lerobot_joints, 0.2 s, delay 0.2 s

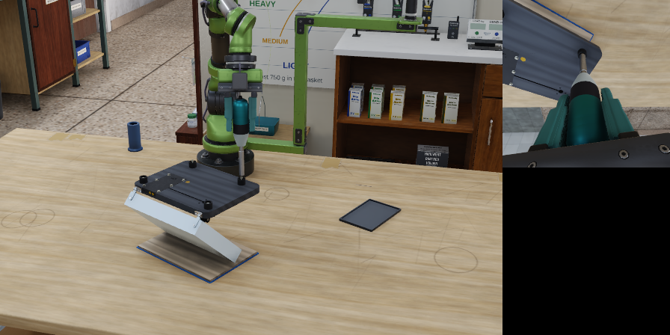R joints -8 14 19 80 -33 83 -10, 441 176 310, 28 7 -96, -23 97 0, 39. Camera 1824 575 840, -88 -24 -40, -26 97 -1
{"j1.pos": -7.7, "j2.pos": 14.4, "j3.pos": 19.3, "j4.pos": 79.8, "j5.pos": -32.6, "j6.pos": 83.2, "j7.pos": -9.9, "grip.pos": 41}

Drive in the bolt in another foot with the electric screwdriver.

{"j1.pos": -7.6, "j2.pos": 14.6, "j3.pos": 19.3, "j4.pos": 79.6, "j5.pos": -32.7, "j6.pos": 83.2, "j7.pos": -10.1, "grip.pos": 31}
